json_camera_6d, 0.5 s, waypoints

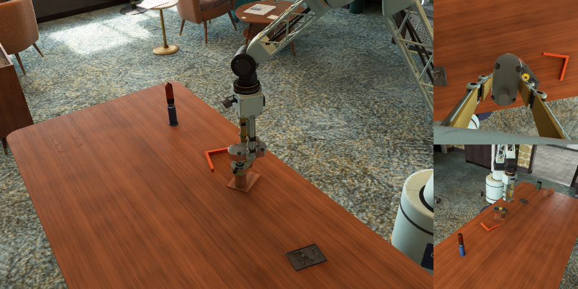R 114 9 1618, 6 82 57, -22 -55 81, 70. Base. Camera 1161, -6 -82 -57
{"arm": {"position": [0.114, 0.009, 1.618], "rotation": [-0.973, 0.172, -0.152, -0.222, -0.546, 0.808], "gripper": 0.070}, "base": [0.000, 0.000, 0.000]}

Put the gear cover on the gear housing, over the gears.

{"arm": {"position": [0.091, 0.022, 1.665], "rotation": [-0.690, 0.443, -0.572, -0.721, -0.364, 0.589], "gripper": 0.060}, "base": [0.000, 0.000, 0.000]}
